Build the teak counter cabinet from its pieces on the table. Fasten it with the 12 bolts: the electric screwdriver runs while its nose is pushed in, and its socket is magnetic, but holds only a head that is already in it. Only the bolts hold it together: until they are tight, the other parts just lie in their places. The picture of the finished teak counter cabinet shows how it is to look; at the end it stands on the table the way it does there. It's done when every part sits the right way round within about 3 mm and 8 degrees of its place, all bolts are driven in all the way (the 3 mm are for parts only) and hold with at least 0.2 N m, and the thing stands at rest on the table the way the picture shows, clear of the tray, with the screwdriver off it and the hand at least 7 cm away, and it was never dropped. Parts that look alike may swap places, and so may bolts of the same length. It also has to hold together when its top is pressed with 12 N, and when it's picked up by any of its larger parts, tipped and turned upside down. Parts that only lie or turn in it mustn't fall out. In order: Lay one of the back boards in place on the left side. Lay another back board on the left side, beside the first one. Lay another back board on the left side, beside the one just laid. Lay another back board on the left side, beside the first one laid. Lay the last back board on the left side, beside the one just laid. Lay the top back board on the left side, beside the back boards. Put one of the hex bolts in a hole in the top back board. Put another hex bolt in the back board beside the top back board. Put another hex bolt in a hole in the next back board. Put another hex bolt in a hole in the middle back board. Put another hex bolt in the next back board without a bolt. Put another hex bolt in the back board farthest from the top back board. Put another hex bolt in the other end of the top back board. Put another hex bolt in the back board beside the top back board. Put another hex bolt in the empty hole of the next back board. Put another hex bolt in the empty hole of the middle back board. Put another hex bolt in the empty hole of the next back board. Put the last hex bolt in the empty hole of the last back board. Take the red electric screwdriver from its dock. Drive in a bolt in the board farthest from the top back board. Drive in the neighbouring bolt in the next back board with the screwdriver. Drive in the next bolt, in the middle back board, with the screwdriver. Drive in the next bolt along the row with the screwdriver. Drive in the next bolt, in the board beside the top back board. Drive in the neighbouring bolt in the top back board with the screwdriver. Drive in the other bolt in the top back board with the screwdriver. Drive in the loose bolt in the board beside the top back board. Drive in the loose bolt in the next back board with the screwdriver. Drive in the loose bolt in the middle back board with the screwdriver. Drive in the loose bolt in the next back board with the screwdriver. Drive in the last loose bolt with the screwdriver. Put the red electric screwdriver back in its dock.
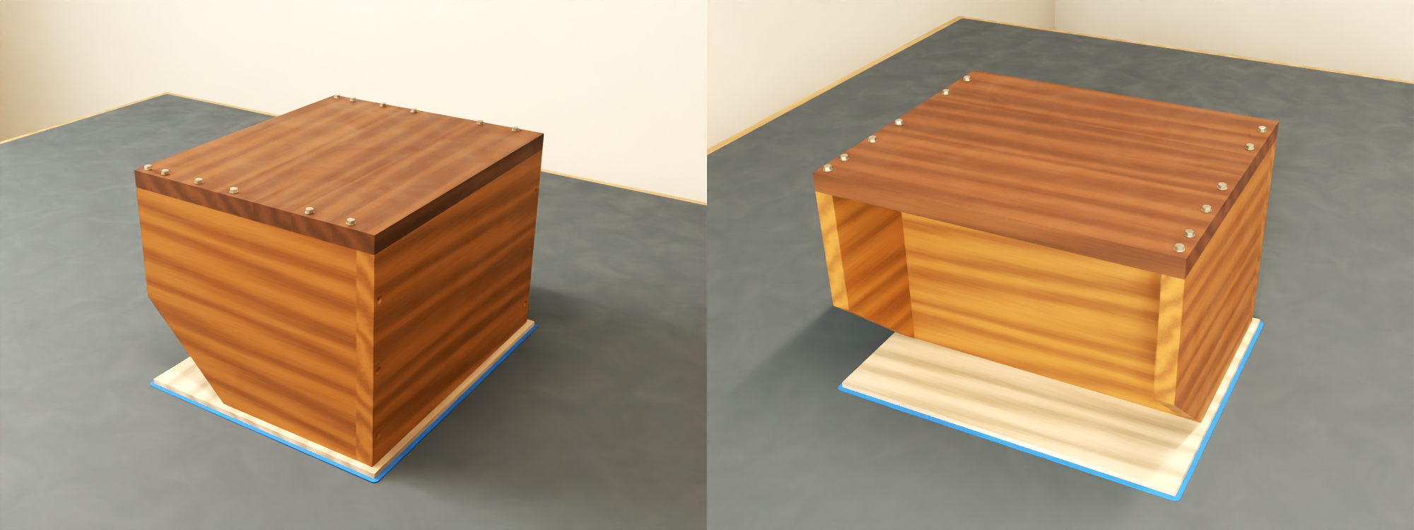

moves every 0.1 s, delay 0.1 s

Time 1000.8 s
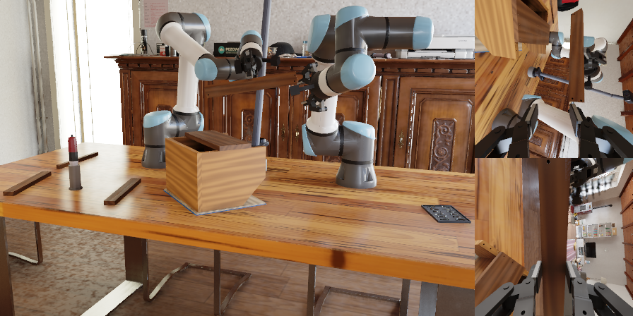C513 R511531630495547412478413455036 L550536597469528591476405522049

R494509514512510494500 L520510495484495490500
R494508514513511494500 L520511494484494490500
R494509513513511494500 L520511495483495490500
R494508513512510494500 L520510495483495490500
R495508513512510494500 L519510495484495490500
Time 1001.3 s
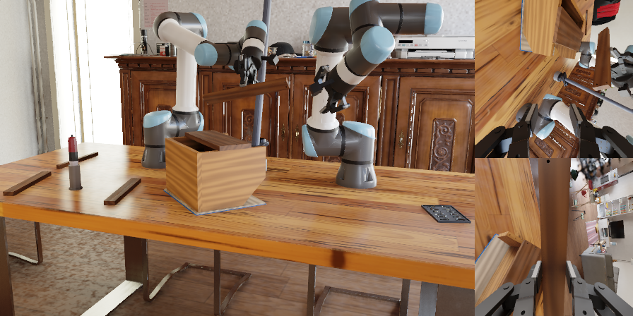C513 R508536638485567427459429443036 L561542594468559575457421544049

R495508514513511494500 L520510495484494490500
R495508514513511494500 L520510495484494490500
R495508514512511495500 L520509495484494490500
R495509514512511495500 L520509494483495489500
R495509515513512494500 L520508494483495489500
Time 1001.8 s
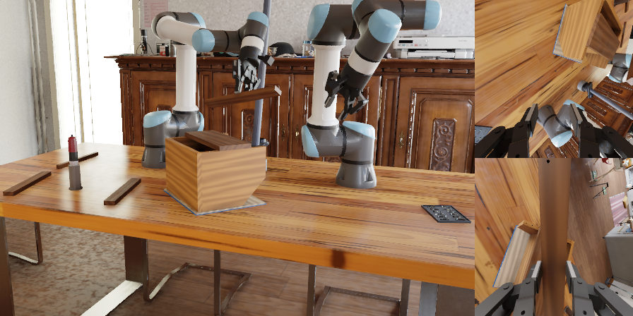C513 R505541645480583447440447440036 L572548591474582552439444557049

R495508515513511494500 L520509494484495489500
R495508514512511495500 L521509494484494489500
R495508513512512495500 L520508495484494490500
R496508513513511495500 L519508495484495490500
R497507513512511495500 L518508495484495490500
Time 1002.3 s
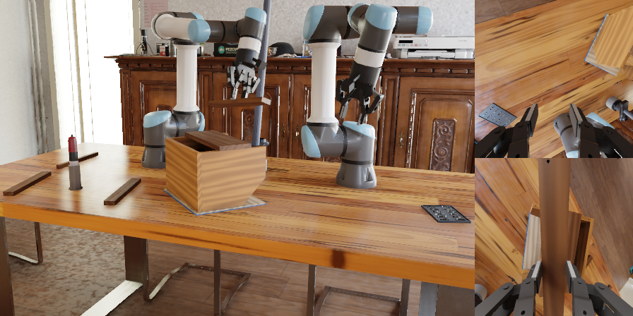C513 R502546654480594472423467446036 L583553588486596523425475561049

R497506512511510495500 L516507496486495491500
R498505509509507496500 L513505497490496493500
R499503505506504498500 L509504497493498495500
R499502502503502499500 L504502499496499497500
L501500500
